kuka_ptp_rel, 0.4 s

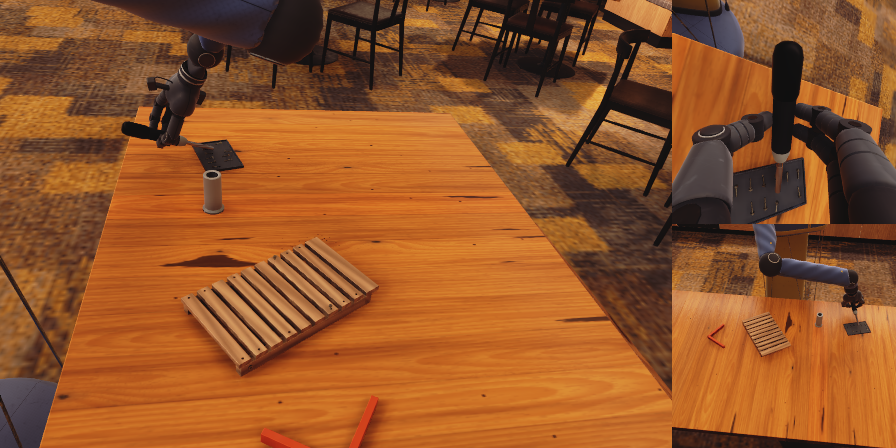R joints 70 9 -101 90 -58 4 86, 557 246 79, -33 37 -87, 19 93 32, 23, tips 0 -24 176, 15 21 178, -15 21 178. Torso joints 856. Base. Camera 274 -962 708, 46 67 -58, 86 -50 10

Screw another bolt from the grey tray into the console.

PTP_REL {A1 -0.22, A2 -0.19, A3 0.20, A4 -1.95, A5 1.17, A6 -0.19, A7 1.65}
GRIP(8.0)
